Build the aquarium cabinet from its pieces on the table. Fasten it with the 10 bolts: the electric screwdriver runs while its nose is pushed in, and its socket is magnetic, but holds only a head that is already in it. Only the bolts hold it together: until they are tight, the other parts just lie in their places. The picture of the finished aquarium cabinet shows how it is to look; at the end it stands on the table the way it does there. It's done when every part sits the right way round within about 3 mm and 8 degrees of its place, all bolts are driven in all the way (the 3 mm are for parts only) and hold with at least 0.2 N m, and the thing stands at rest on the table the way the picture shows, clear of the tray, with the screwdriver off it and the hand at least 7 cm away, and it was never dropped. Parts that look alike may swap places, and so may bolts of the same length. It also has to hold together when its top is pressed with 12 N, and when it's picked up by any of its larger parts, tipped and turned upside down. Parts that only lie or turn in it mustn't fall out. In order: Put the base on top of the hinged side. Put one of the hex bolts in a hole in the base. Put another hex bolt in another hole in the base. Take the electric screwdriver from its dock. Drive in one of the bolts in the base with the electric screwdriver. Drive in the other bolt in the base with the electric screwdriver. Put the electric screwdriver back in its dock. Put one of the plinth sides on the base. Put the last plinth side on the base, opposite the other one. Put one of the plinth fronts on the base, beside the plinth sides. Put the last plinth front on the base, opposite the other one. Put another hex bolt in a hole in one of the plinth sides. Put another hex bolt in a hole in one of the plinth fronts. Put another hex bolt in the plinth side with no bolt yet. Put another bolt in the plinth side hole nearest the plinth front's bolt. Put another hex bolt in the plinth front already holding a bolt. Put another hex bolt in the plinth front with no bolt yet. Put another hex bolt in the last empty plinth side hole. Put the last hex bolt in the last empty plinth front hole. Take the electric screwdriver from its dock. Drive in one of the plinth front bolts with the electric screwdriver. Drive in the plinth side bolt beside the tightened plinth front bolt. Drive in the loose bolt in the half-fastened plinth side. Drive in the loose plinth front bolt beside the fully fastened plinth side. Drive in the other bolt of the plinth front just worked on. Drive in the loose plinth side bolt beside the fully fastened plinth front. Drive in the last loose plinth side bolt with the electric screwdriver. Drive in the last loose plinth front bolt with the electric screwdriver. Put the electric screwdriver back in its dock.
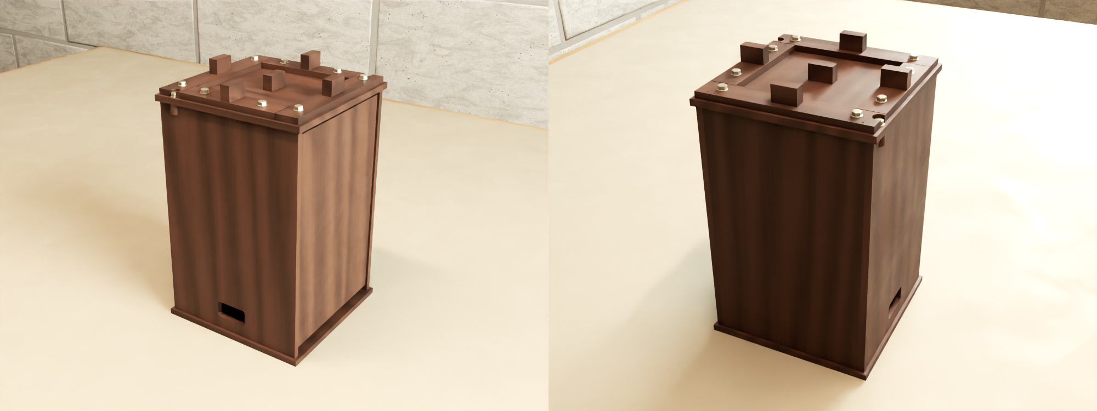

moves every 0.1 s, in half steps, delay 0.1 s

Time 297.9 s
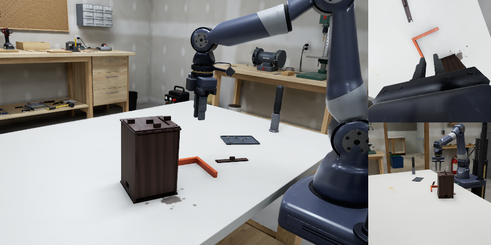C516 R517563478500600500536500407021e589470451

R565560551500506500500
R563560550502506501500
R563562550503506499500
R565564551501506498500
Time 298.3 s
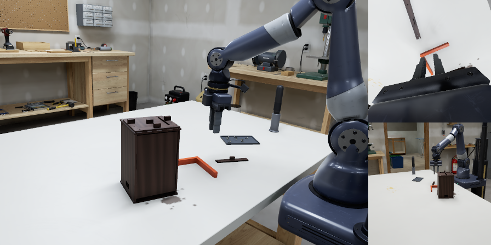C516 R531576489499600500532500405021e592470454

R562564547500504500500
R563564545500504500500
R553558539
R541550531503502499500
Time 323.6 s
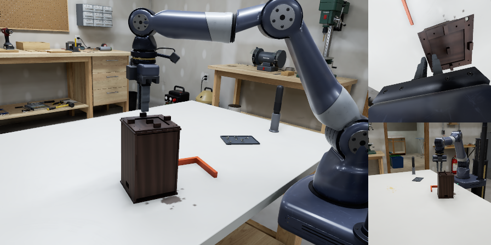C516 R475551458500600500546500411015e558486448

R552478565495496511524
R559484574492496512500
R560490577492496514500
R562496578491494516500
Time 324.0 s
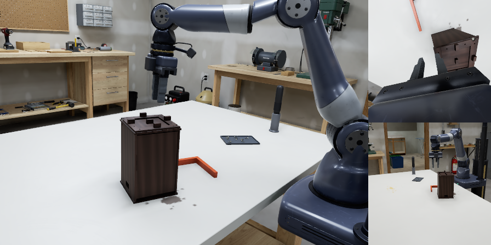C516 R485548472493600496549500413034e569479452

R564500579491494516500
R563504576491494516500
R561510575490492517500
R561514575489492519500
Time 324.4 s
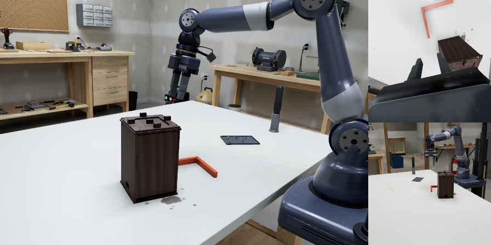C516 R498548488481597488553500415039e582474457

R558520572488494517500
R556524571488494517500
R556530571487492518500
R557536569487492518500
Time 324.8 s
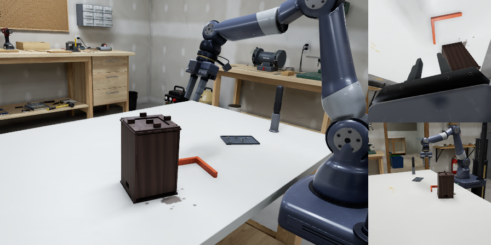C516 R511553504469592478557500418039e589472463

R554542566487494518500
R551546562487494518500
R549548561486492518500
R549550563486492518500
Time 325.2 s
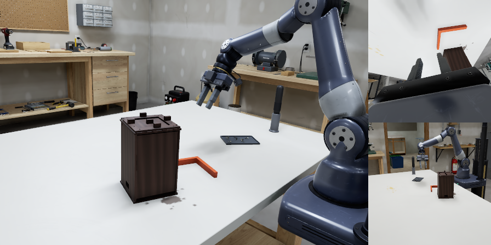C516 R522563518458584467562500421039e591475474

R551552567486492516500
R554552566486492516500
R554552566486494516500
R553552567486494516500
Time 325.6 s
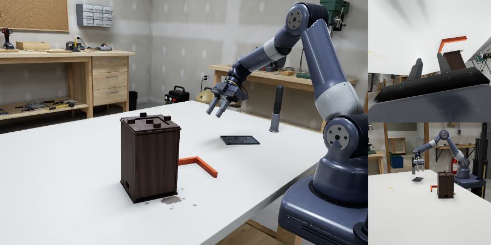C516 R533574533450574455566500425039e592484491

R551552567487494514500
R550554566487494514500
R548554565488494512500
R545554562488494512500
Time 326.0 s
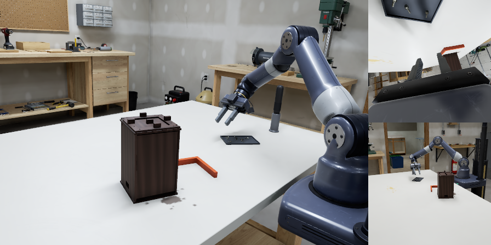C516 R544586547445563446570500428039e596499509

R543552556491496511500
R537544545492498508500
R526538529496498505500
R513532515
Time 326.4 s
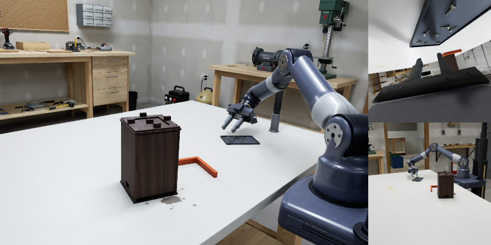C516 R553596559442555440572500430039e600518522

R505522504499500502500
hold
hold
hold
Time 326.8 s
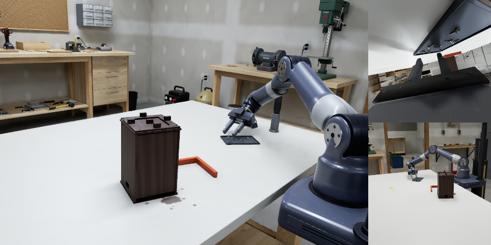C516 R554600560442554439572500431039e601524525

hold
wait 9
R501500498500500500471
R500502496
R499506493501502498500
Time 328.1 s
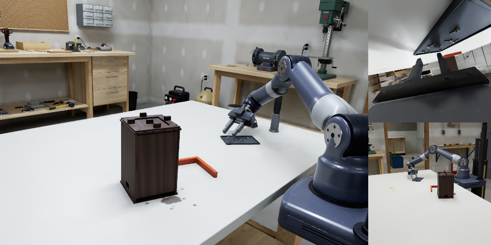C516 R554600560442554439572500431038e601524525

R497506492501504498500
R497506492500504500500
R497508492
R499510493500502500500
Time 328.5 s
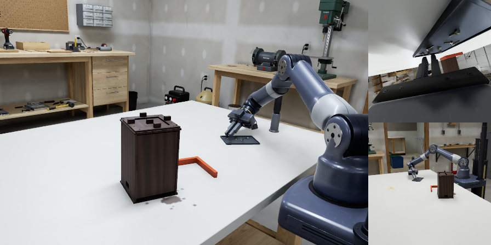C516 R553602559441555441571500429010e601523524

R498508495
R497504497
R497504497
R500504496
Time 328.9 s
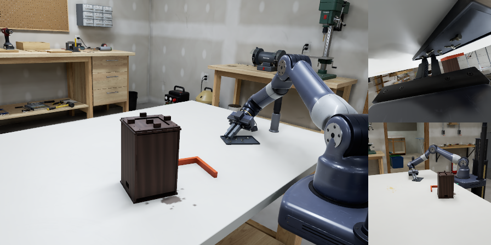C516 R552604558440555441570500429010e600523525

hold
R500498500
hold
hold
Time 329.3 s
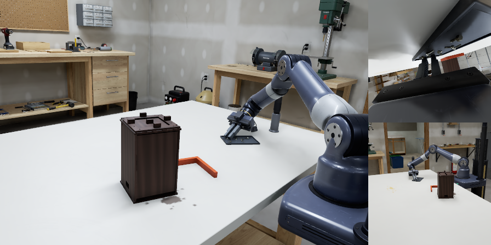C516 R552604558440555441570500429010e600523525

hold
hold
R501498498500500500489
hold
hold
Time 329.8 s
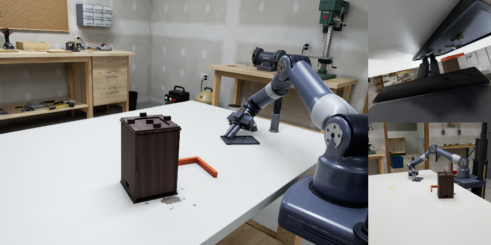C516 R552604558440555441570499429006e600523525

hold
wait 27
R501492498
R501480498
R494466489503500499500
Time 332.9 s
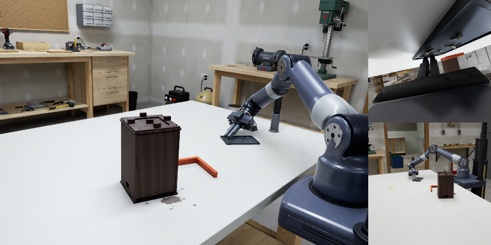C516 R552603558440555441570499429006e600523524

R483456470503498497500
R471448452508496492500
R464446438511496490500
R461446430512494488500
